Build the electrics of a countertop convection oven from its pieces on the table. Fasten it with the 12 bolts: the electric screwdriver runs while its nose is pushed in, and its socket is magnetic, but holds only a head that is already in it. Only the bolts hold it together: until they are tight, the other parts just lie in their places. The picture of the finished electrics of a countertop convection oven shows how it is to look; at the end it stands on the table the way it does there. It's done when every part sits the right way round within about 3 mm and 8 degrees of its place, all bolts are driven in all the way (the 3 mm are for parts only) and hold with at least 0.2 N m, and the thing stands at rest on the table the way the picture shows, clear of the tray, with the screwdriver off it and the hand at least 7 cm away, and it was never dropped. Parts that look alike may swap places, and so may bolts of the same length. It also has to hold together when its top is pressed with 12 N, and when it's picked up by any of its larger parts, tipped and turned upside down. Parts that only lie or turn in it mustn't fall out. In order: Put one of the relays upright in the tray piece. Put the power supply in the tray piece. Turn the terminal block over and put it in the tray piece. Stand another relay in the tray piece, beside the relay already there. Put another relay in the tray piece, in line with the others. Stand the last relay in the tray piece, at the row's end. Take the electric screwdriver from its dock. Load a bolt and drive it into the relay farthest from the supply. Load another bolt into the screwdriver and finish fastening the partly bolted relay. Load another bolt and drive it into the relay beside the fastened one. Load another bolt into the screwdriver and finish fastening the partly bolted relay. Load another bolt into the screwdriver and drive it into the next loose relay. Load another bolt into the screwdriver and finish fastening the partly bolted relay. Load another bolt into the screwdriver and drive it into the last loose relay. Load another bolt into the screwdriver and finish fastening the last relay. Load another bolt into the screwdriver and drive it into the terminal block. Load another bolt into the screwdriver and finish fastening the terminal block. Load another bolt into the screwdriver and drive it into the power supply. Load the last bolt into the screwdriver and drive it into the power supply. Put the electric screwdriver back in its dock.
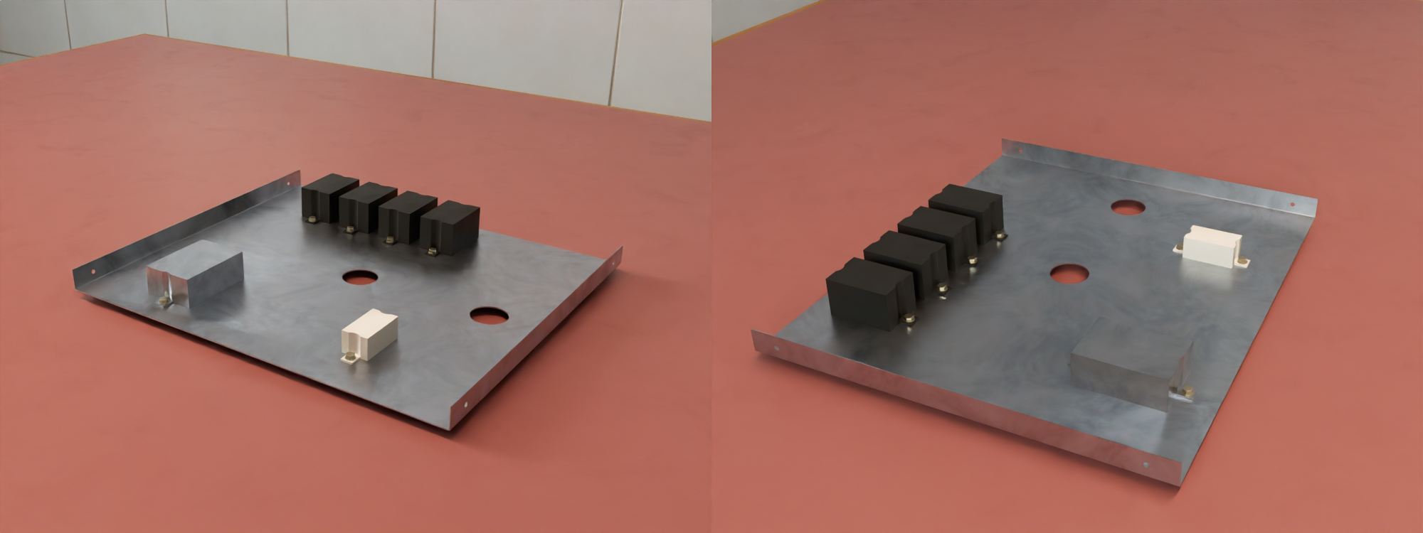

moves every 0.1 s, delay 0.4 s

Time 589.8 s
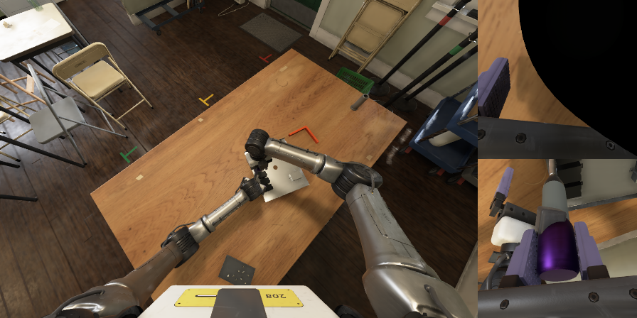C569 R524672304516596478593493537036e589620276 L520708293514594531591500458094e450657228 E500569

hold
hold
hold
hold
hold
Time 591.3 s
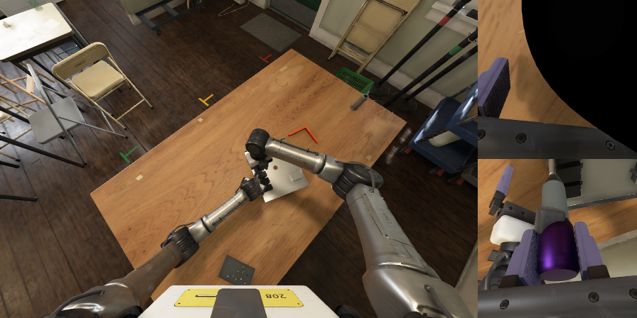C569 R525672304516596477592494538037e589620276 L520708293514594531591500458094e450657228 E500569

hold
hold
R499503497
R499502497
hold
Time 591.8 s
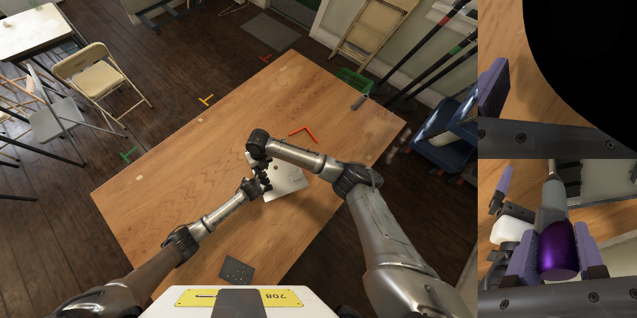C569 R525672304516596478592493538037e589620276 L520708293515594531591500458094e450657228 E500569

hold
hold
hold
hold
hold
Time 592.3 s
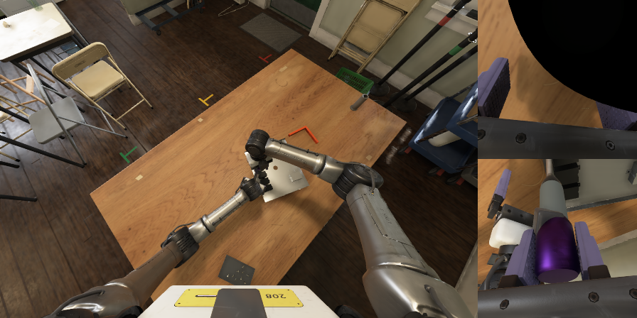C569 R525672304517596479593492537038e589620276 L520708293515594531591500458094e450657228 E500569

hold
hold
hold
hold
hold
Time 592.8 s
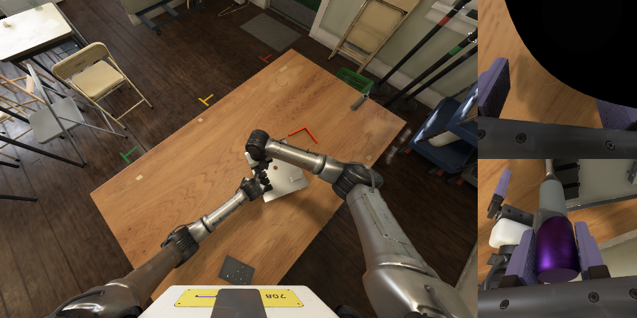C569 R525672304517596479592492537038e589620276 L520708293515594531591500458094e450657228 E500569

hold
hold
R498502498
R498503497
R499504497
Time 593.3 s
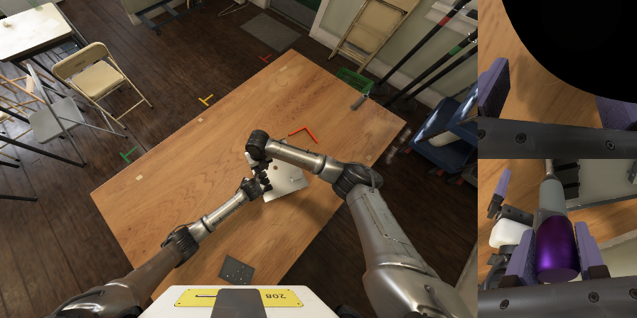C569 R525672304517596479592492537038e589620276 L520708293515594531591500458094e450657228 E500569

R499504497
R499505498
R498505498
R499506498
R499506498
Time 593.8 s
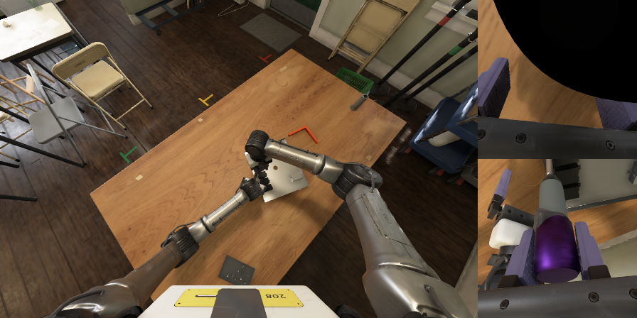C569 R525673304517596479593492537037e589621275 L520708293515594531591500458094e450657228 E500569

R499505498
R499505498
R499500499
hold
hold
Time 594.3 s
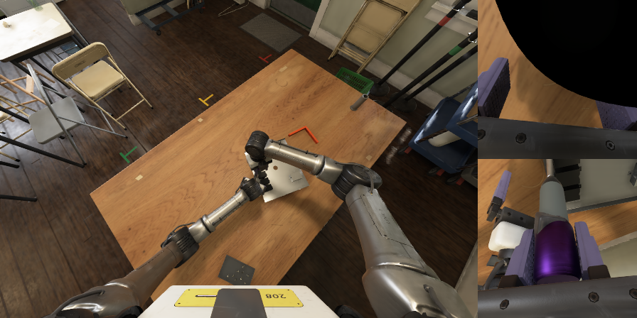C569 R525674304517596479592492538038e589621275 L520708293515594531591500458094e450657228 E500569

R499500498
hold
hold
R498499499
hold
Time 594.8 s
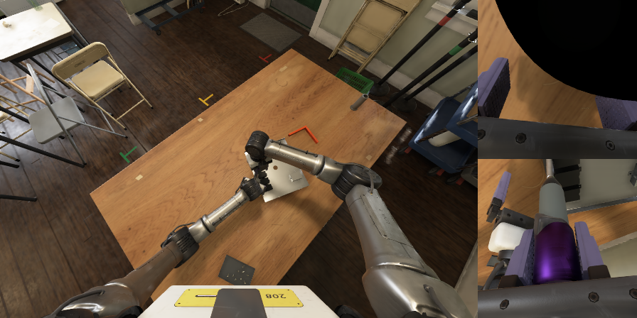C569 R525674304517596479593492537037e589621275 L520708293515594531591500458094e450657228 E500569

R498500499500500500490
hold
hold
hold
hold
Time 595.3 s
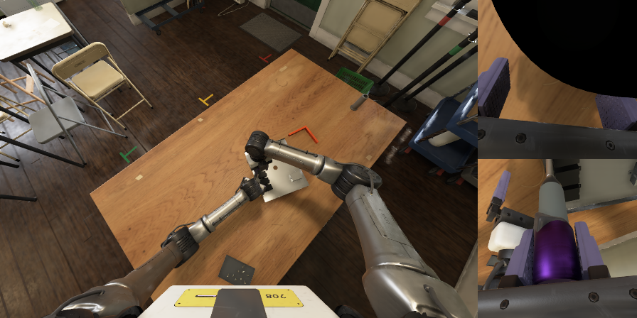C569 R525674304517596479593492537037e589621275 L520708293515594531591500458094e450657228 E500569

R500500499
hold
hold
hold
hold
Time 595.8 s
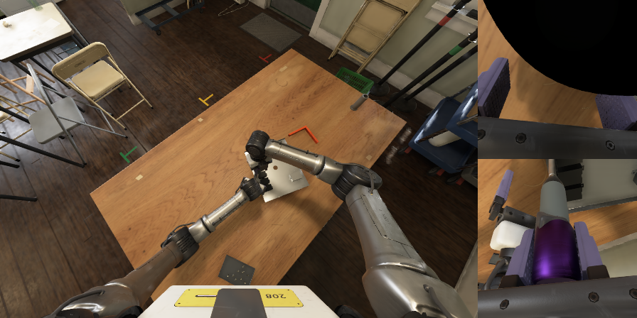C569 R525674304515596478593494537036e589621275 L520708293515594531591500458094e450657228 E500569

hold
hold
hold
hold
hold
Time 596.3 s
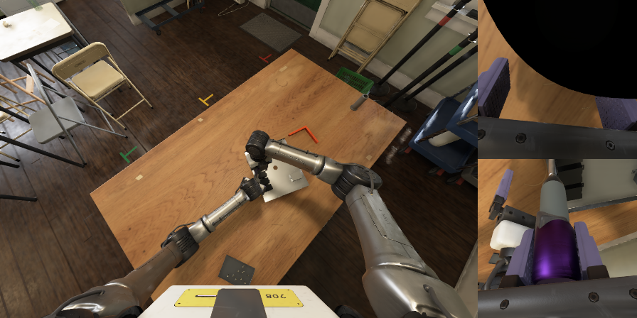C569 R525674304515596477593494537036e589621275 L520708293515594531591500458094e450657228 E500569

hold
hold
hold
hold
hold
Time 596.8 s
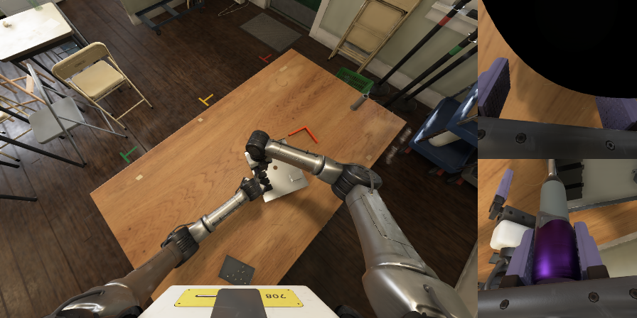C569 R525674304515596477593494537036e589621275 L520708293515594531591500458094e450657228 E500569

hold
hold
hold
hold
hold
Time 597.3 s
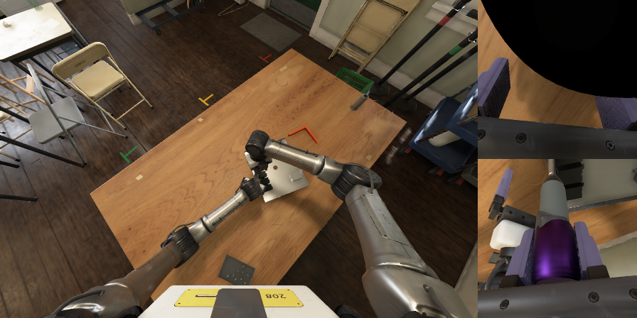C569 R525674304516596477593494537036e589621275 L520708293515594531591500458094e450657228 E500569

hold
hold
hold
hold
hold
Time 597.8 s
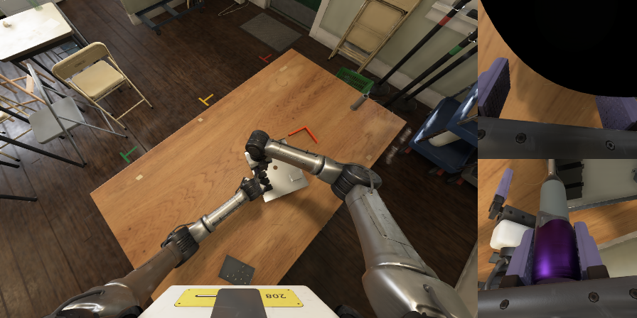C569 R525674304516596477593494537036e589621275 L520708293515594531591500458094e450657228 E500569

hold
hold
hold
hold
hold
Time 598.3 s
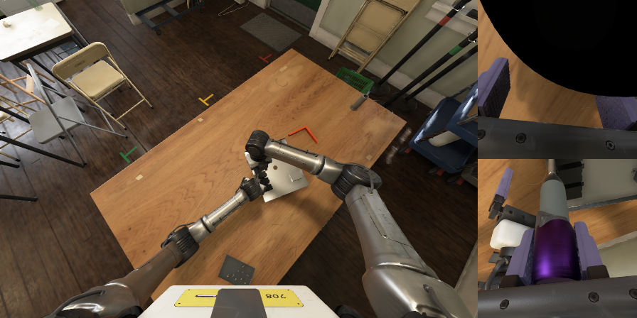C569 R525674304516596477593494537036e589621275 L520708293515594531591500458094e450657228 E500569

hold
hold
hold
hold
hold
